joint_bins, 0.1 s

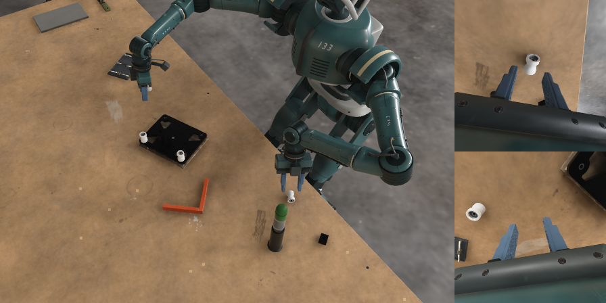R joints 92 48 -102 67 -87 75 -143, 580 -371 82, 10 -1 -99, 30 95 2, 43. L joints 83 58 -101 129 -117 92 -47, 369 261 55, 16 27 -95, -86 50 0, 42. Torso joints 323. Base. Camera 988 813 1256, -34 -52 -78, -83 55 0

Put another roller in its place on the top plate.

127 137 128 129 129 130 126 99 128 128 128 128 128 128 128 98 128 128 128 128
